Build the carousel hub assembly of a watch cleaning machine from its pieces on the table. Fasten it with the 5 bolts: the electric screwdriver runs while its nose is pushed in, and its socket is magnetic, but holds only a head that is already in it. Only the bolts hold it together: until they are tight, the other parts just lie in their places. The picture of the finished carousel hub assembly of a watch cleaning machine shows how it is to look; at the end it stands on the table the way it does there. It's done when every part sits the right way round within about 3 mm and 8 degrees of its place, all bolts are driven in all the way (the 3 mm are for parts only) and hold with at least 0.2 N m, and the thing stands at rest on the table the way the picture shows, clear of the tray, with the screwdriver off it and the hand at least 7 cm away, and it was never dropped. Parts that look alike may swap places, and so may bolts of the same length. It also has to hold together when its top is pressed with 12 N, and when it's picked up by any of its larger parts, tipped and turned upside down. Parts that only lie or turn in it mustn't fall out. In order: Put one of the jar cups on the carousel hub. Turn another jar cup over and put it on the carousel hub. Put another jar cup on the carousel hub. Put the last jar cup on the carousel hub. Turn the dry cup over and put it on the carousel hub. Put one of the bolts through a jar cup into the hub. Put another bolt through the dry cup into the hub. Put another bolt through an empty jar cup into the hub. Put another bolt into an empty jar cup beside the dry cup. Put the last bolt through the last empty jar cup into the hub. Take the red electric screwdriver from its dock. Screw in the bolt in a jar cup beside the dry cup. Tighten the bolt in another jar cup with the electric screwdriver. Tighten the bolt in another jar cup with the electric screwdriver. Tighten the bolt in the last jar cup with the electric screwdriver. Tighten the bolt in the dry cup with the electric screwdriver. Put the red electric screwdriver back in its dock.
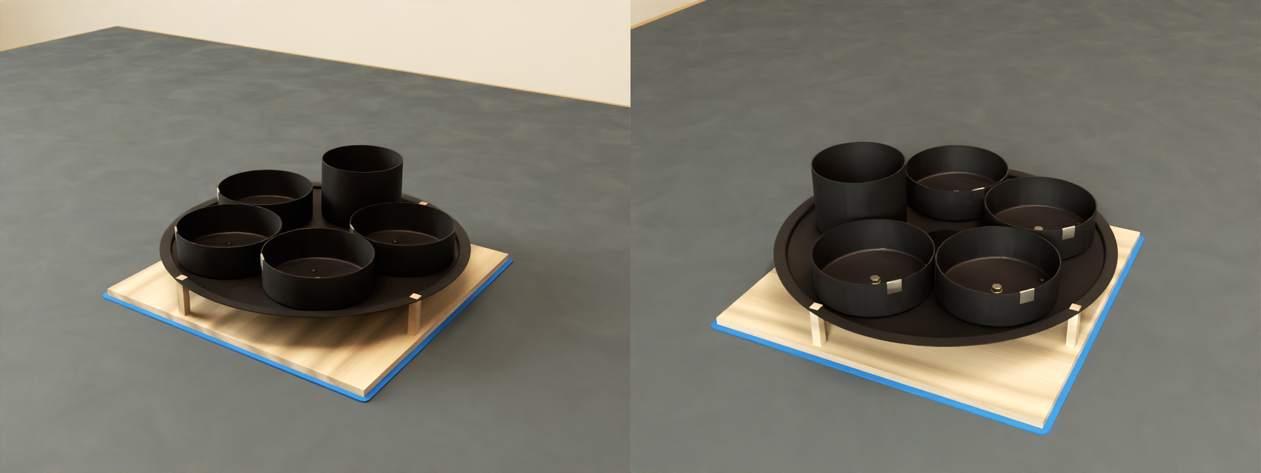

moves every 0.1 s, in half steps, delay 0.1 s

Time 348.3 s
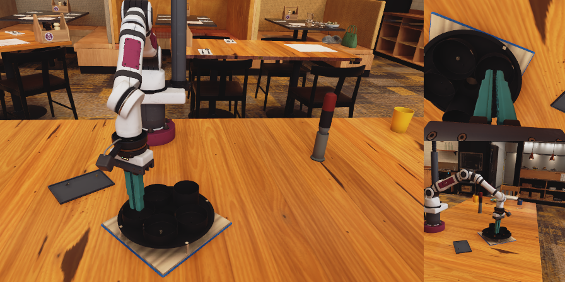C526 R467613395501600503410500544005

R499520503
R500520500
R500518500
R498514501
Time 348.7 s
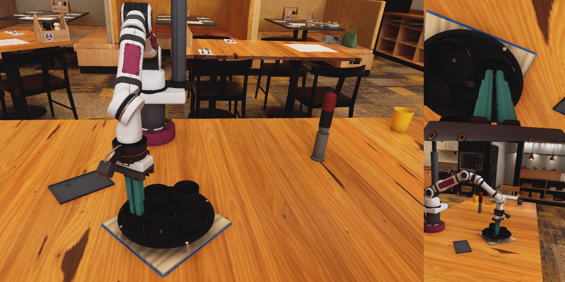C526 R466617395501600503410500544005

R498510501
R500506500
R500504500
R500504500
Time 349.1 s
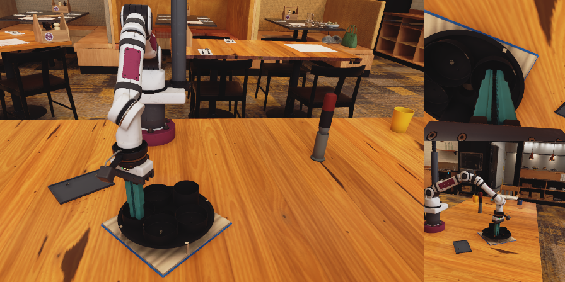C526 R466620395501600503410500544005

R500504500
R500504500
hold
R500504500
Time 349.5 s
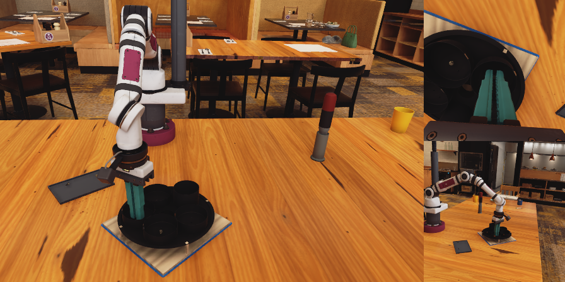C526 R466620395501600502410500544005

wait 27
R500504500501502502500
R499502498501514502500
R500502500502530504500
R498504501501548502500
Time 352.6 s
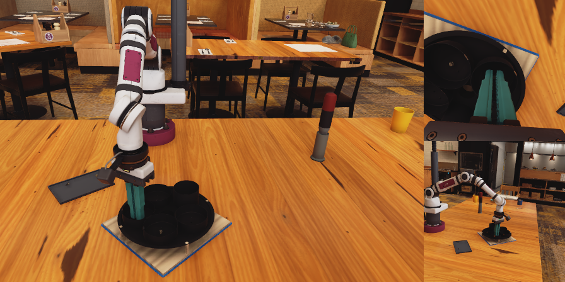C526 R466620395501600503412499548005

R498504501500562500500
R499502503500578500500
R497502503501590502500
R499502503500594500500
